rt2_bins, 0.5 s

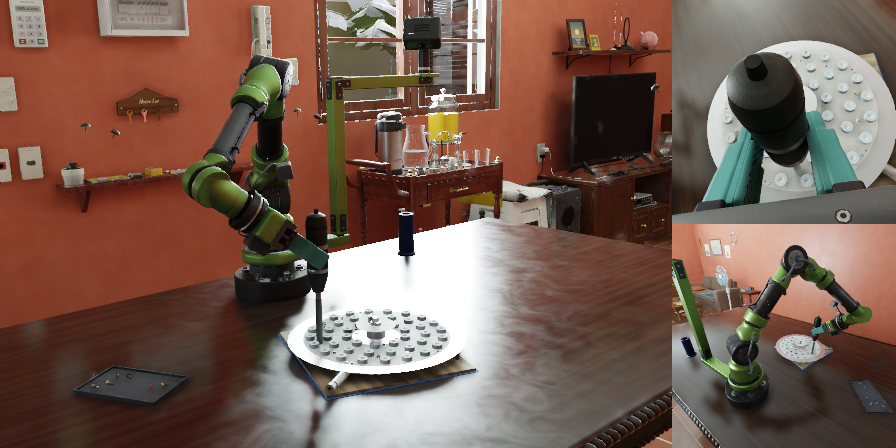R 360 -142 936, 22 75 -62, 96 -27 1, 37. Camera 1256 -786 1228, -77 60 -21, 62 79 -3

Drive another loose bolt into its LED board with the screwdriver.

0 118 144 136 128 128 128 255
